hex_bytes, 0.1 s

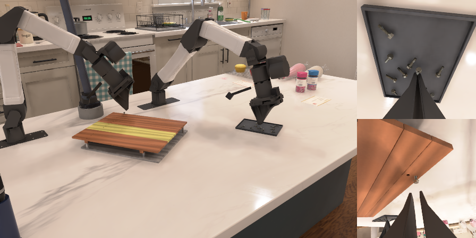R -213 381 1091, 58 80 17, -31 2 95, 10. L 283 426 1023, 24 95 -21, 61 2 79, 2. Camera 1209, -1 37 93, 100 3 0

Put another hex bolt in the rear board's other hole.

73C7A083D84278A799DED85C7977B589484379FFEE
